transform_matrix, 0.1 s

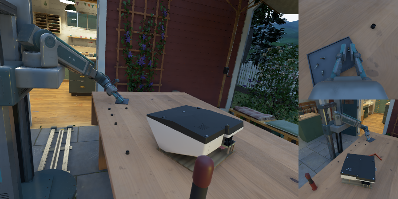R 534 193 785, 61 -54 -58, -66 -75 0, 12. Base. Camera 263 -1073 1163, 35 90 -26, 94 -34 10
matrix: 0.431 -0.665 0.610 0.534 -0.386 -0.747 -0.541 0.193 0.815 -0.002 -0.579 0.785; gripper: 0.012
base: 0.000 0.000 0.000

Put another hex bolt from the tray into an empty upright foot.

matrix: 0.432 -0.665 0.610 0.534 -0.386 -0.747 -0.541 0.193 0.815 -0.002 -0.579 0.783
